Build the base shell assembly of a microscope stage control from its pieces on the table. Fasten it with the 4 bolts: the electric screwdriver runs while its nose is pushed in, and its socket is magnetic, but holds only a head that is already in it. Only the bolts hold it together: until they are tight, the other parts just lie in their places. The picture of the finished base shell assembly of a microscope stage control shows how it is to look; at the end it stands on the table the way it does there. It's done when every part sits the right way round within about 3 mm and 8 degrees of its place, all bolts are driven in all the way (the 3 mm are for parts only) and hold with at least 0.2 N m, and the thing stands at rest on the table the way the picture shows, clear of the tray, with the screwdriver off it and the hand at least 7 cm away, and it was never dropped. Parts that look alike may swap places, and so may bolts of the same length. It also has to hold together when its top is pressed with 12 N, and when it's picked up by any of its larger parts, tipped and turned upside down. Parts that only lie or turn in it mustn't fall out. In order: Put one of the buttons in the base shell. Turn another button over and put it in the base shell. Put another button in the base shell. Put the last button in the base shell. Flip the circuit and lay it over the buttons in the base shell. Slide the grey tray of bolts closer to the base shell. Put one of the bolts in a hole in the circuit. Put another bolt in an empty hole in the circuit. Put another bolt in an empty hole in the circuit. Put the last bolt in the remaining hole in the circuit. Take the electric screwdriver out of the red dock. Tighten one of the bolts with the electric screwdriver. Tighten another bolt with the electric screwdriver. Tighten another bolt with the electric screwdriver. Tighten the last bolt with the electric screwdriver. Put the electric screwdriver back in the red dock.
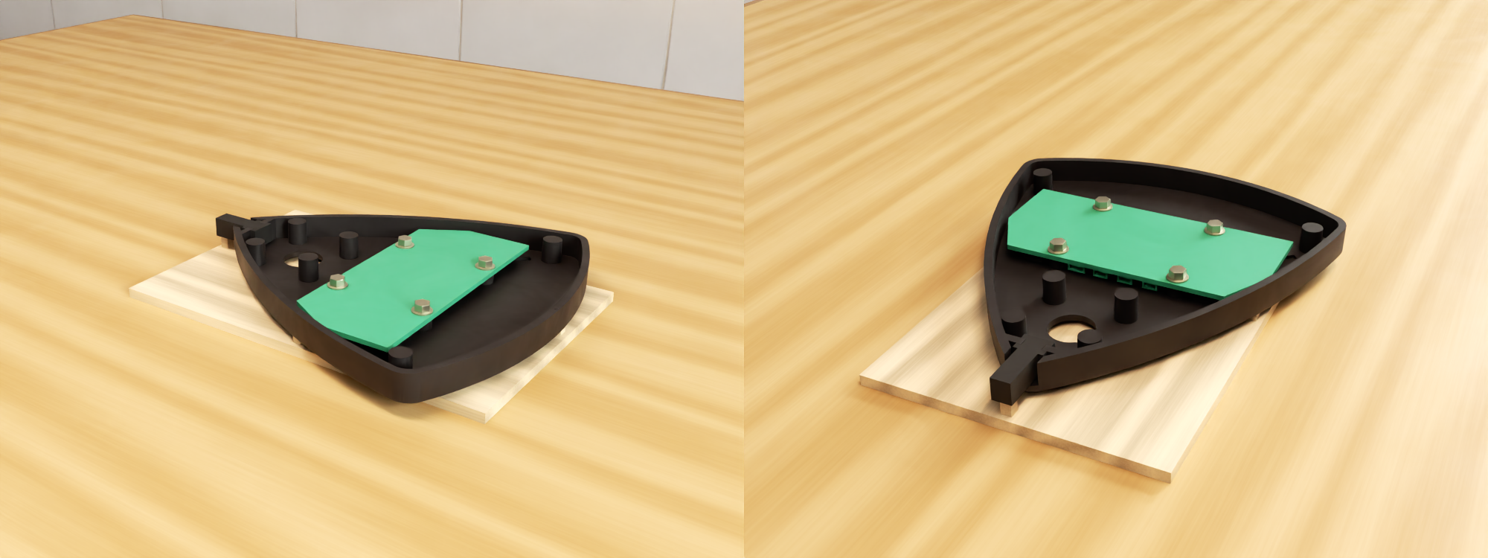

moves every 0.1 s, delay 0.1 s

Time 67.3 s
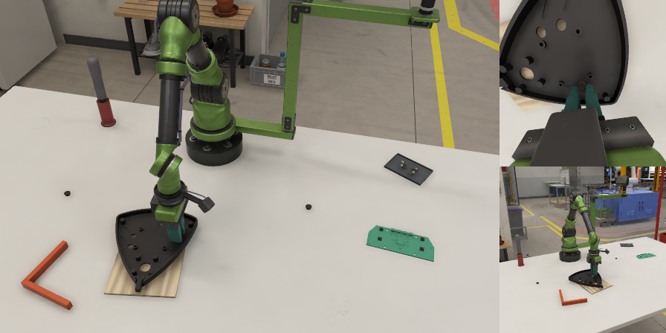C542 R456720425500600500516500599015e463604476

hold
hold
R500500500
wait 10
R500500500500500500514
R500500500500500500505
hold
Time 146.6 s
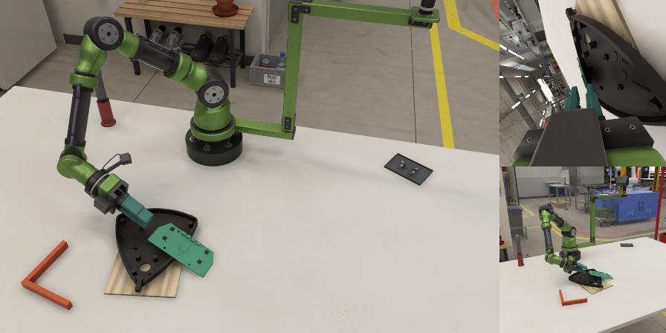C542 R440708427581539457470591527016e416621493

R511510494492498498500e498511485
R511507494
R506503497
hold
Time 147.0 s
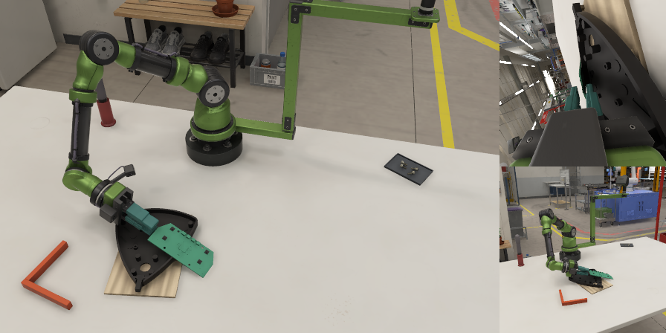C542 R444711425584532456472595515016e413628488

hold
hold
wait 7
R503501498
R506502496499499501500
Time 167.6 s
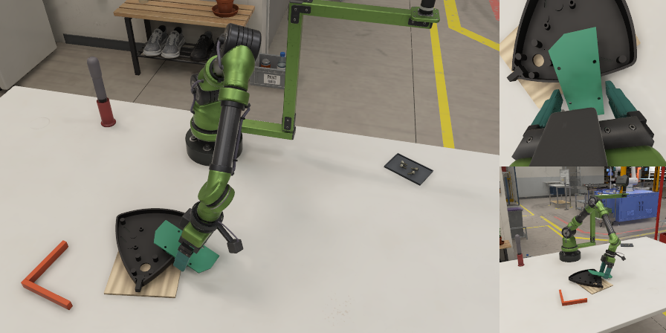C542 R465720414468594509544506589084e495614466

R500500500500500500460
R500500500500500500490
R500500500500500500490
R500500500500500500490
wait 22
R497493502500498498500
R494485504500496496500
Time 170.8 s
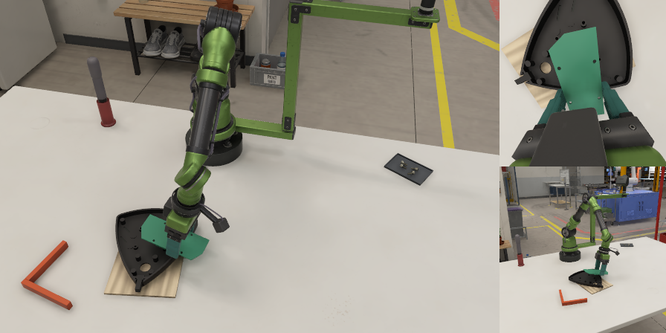C542 R457714418481598505530501595069e486608471

R475500515499484487500
R478504513499486489500
R485510508499491493500
R492515504499496497500
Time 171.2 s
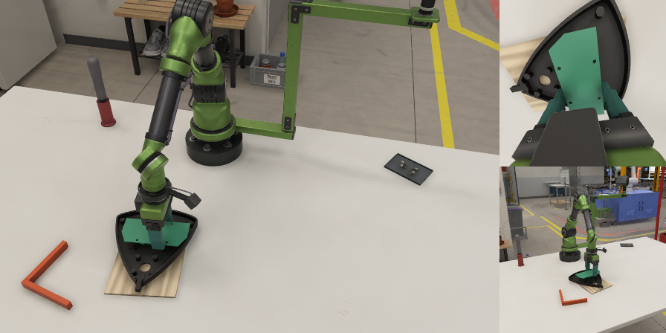C542 R448715423498600501510499600069e471604475

R497512502
hold
hold
hold
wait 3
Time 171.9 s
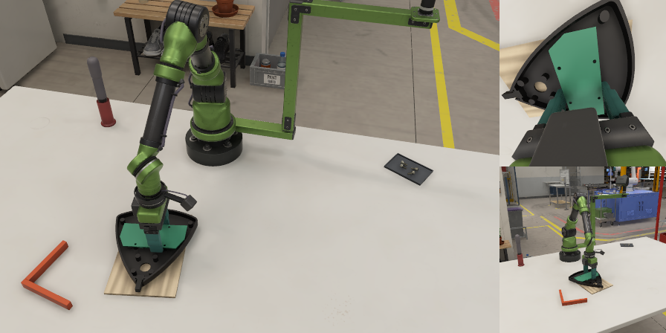C542 R446719424500600500506499600069e468605473

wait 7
R500501499
R499503499
R498504500500499501500
R499503500
R500502500
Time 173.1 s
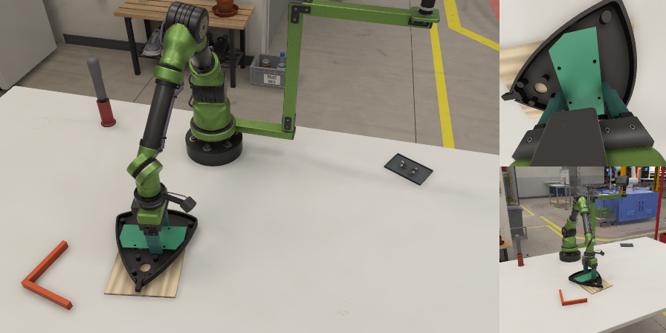C542 R445720424500600501506499600069e468606472

hold
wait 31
R501501500
hold
hold
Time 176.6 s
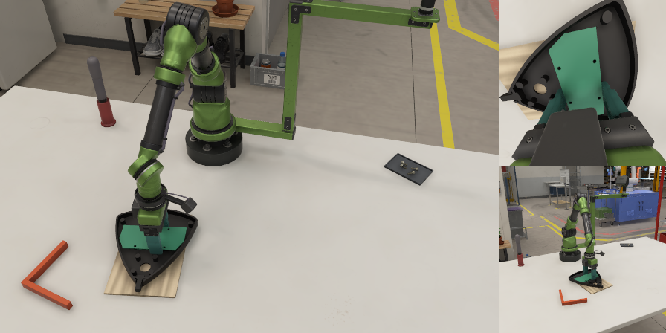C542 R445721424499600501505499600069e468606472

hold
hold
Re503500499
hold
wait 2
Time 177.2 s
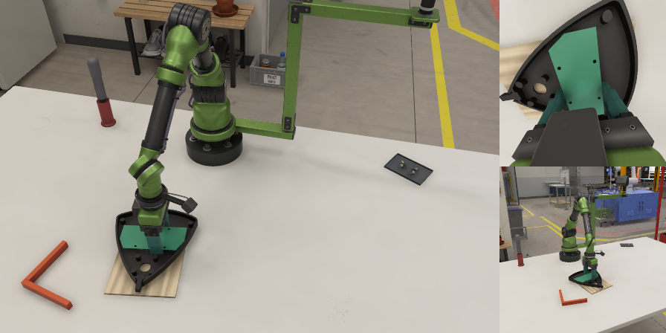C542 R445721424499600501505499600069e469606472

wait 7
R500501501499501500500
hold
hold
R500501500
hold
hold
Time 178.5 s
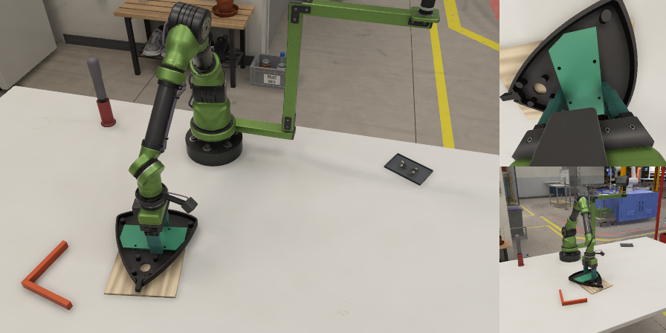C542 R445721424499600500506500600069e469606472

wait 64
R500501500500500500514
R500501500500500500508
hold
hold
R500499500
R501490501
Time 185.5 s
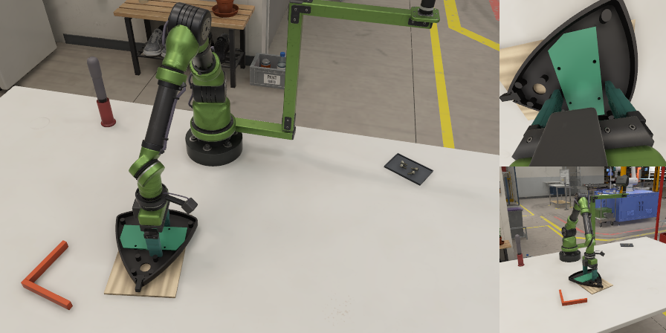C542 R446721424499600500506500600083e469606472

R504480502
R517476507501498499500
R532478514502496497500
R541484517503495496500
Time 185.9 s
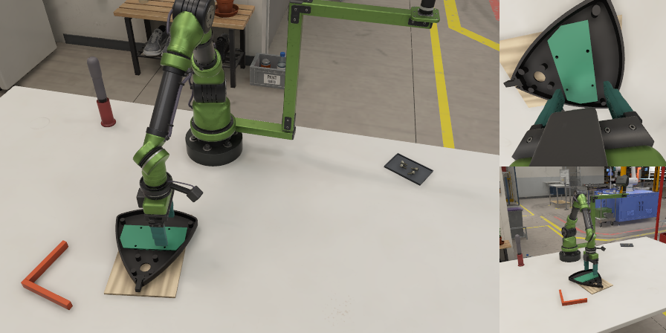C542 R449714426500600501505499600077e471602478

R544489518504494496503
R545492519504493496500
R544493519504493496495
R544494519503494496500
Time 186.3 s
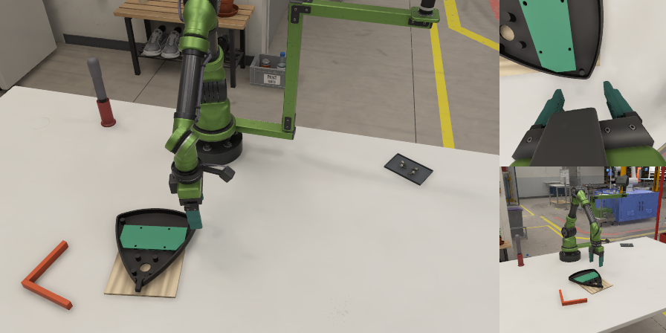C542 R470707435506600507494494600080e475598487

R544495520503494495490
R544496519504494495500
R544497518504493495500
R545498518503493495500
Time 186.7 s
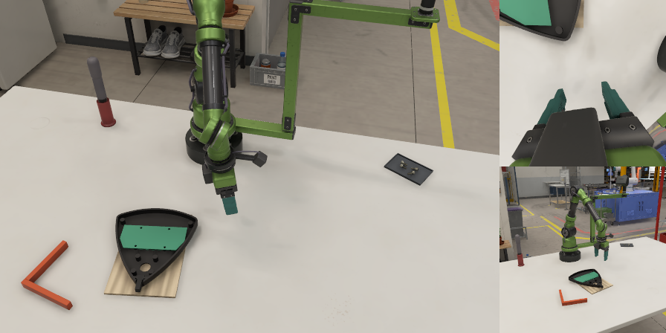C542 R490705444511599512484489598070e477596493

R545499518503493495495
R545500519503494494500
R545500520503494494500
R545499520503493494500
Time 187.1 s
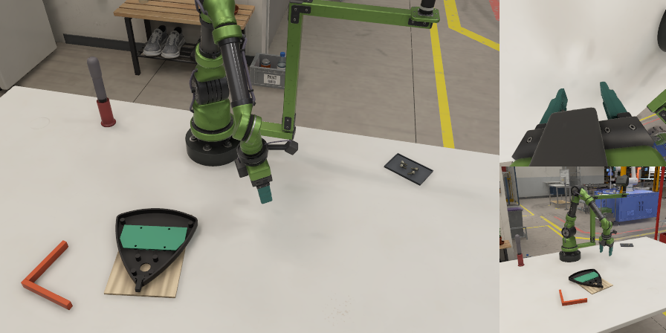C542 R510705452517597518473487595065e480596495

R545499520503493494496
R546500519503494494500
R546500518502494494500
R545501518502493494500
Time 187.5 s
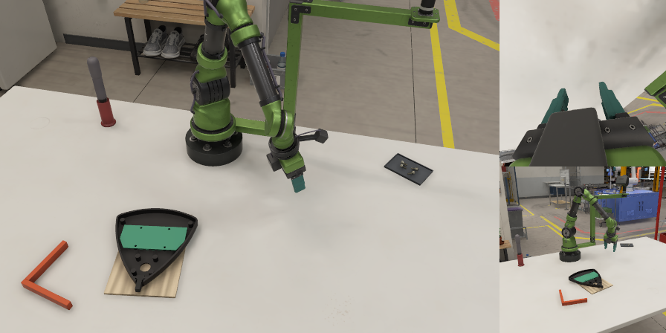C542 R530705461523594525462485591061e485597494

R544501518502493494500
R544501518502494494500
R544501519502494493500
R544501519502494493500
